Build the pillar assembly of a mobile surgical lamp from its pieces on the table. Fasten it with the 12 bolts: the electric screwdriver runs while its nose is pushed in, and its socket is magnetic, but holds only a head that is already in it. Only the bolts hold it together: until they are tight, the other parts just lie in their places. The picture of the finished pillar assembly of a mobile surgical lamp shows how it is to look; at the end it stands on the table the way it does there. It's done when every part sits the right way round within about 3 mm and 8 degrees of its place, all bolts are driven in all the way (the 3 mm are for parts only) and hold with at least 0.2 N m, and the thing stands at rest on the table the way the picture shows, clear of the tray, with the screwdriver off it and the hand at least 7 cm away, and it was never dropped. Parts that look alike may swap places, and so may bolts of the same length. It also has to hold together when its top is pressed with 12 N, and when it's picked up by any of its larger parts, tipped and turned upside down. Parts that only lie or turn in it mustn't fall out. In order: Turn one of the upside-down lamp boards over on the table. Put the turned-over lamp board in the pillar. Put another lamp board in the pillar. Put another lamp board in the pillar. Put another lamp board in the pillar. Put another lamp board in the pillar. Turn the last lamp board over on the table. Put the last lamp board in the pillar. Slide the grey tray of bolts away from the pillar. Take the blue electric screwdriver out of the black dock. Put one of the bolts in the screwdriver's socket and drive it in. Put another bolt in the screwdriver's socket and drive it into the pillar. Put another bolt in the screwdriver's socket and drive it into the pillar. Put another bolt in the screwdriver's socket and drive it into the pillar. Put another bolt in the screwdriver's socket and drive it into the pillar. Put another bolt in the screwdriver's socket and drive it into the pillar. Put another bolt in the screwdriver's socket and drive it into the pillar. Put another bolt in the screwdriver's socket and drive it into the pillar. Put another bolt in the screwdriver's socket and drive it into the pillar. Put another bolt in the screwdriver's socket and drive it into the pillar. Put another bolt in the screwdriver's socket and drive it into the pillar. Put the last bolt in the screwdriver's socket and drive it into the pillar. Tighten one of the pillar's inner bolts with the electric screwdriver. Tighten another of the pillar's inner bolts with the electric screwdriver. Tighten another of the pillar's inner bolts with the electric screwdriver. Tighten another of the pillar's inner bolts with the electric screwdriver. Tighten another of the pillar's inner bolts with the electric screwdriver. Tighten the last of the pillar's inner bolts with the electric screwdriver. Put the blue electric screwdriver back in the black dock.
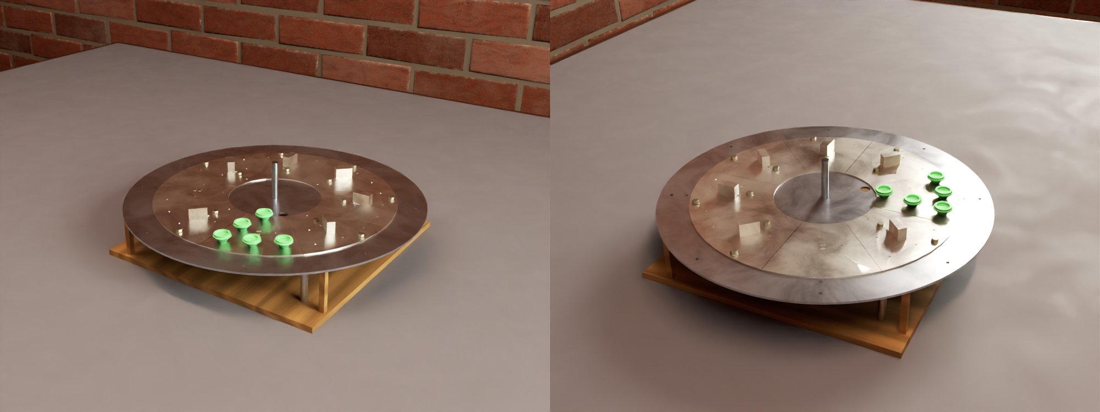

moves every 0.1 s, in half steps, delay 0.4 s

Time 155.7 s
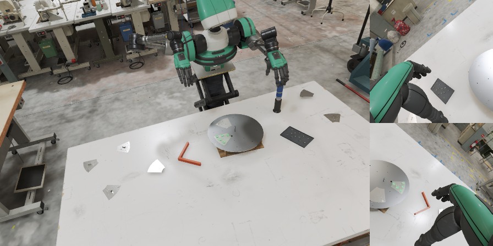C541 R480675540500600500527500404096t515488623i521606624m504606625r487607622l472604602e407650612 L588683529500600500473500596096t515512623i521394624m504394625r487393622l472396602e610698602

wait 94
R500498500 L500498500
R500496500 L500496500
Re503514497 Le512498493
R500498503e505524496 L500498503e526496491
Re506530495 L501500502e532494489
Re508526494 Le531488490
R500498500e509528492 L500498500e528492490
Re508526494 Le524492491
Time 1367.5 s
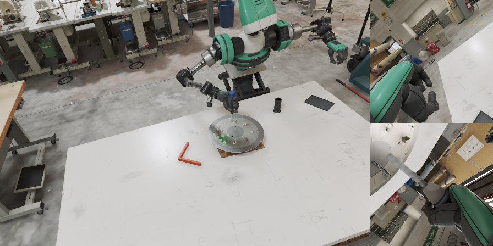C541 R539713510518508402597514519000t535564602i520538569m505536568r491532564l478530562e469724622 L687699571511591459476542587002t517466606i518440608m507457574r490460566l479461559e710689687

hold
Rm501507489l501509486
R500498500
hold
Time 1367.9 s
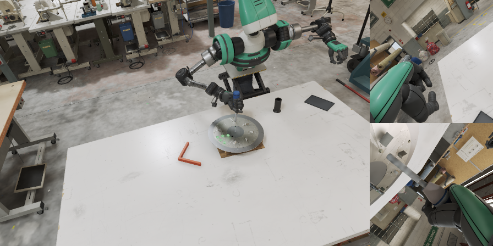C541 R545718514518507402597514519000t535564602i520538569m505536568r491532564l478530562e468724625 L687698571511591459476542587002t517466606i518440608m507457574r490460566l479461559e710689687

Rr498510492
hold
Rm500507489
Rl500509486
hold
hold
hold
Rm499507489
hold
Rr499510491
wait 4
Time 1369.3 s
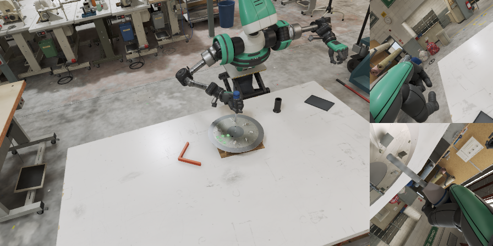C541 R545718514518508402597514519000t535564602i520538569m505536568r491532564l478530562e468724625 L687698571511591459476542587002t517466606i518440608m507457574r490460566l479461559e710689687

R498500501
R497504500
R497508497m500507489
R499508498
R498506501
R498504501
R498504501
R500504500
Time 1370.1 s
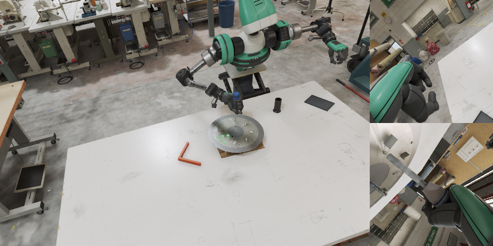C541 R544720513518508402597514519000t535564602i520538569m505536568r491532564l478530562e469725625 L687698571511591459476542587002t517466606i518440608m507457574r490460566l479461559e710689687

R502508499l500509487
R502510499m501507488
R500512500e501502502
R502510499
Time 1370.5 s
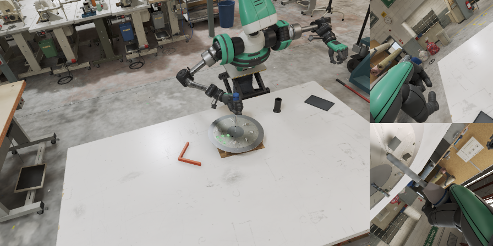C541 R544721513518507402597514519000t535564602i520538569m505536568r491532564l478530562e469726625 L687698571511591459476542587002t517466606i518440608m507457574r490460566l479461559e710689687

R502506499i501506487
R500504500
R498504501m500507489
R496504501
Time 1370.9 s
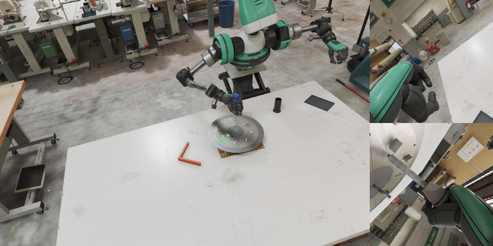C541 R544722513518508402597513519000t535564602i520538569m506536568r491532564l478530562e469726625 L687698571511591459476542587002t517466606i518440608m507457574r490460566l479461559e710689687

hold
R499504498
R499502498
R498498501
